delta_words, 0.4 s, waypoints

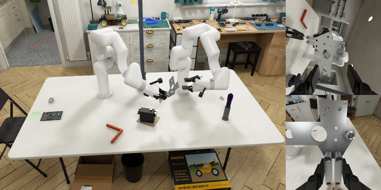R 118 935 1327, 85 52 7, 0 12 -99, 39. L 274 871 1357, -100 -7 -6, 9 -96 -26, 66. Camera 1938, -1 58 82, 100 2 0

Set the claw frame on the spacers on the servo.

R left 20 down 15 near 20 tipnear 17 ccw 13 tipleft 14 close 11 L left 9 down 11 near 1 tipnear 19 cw 1 tipright 16 open 4
